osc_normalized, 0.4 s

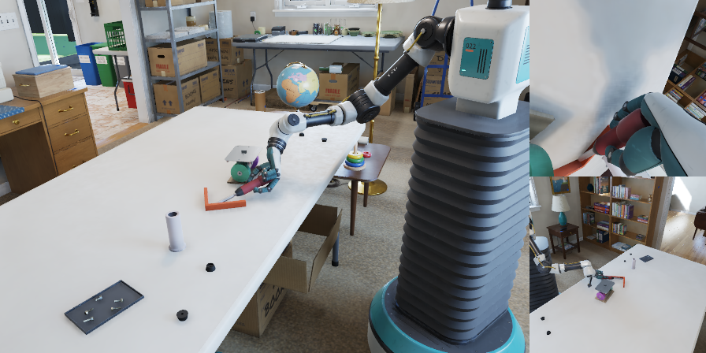R 571 -429 46, 93 -12 -33, -10 81 -57, 23, tips 14 31 124, 24 68 125, 6 69 125, -10 43 56, -22 42 51. Base. Camera 1283 646 682, -52 -74 -43, -80 59 -4

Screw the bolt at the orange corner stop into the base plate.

[-0.022, 0.008, 0.000, 0.000, 0.000, 0.000, 0.84, 0.000, 0.000, 0.000, 0.000, 0.000, 0.000, 0.000, 0.000, 0.000, 0.000, 0.000, 0.000, 0.000, 0.000, 0.000, 0.000, 0.000, 0.000]
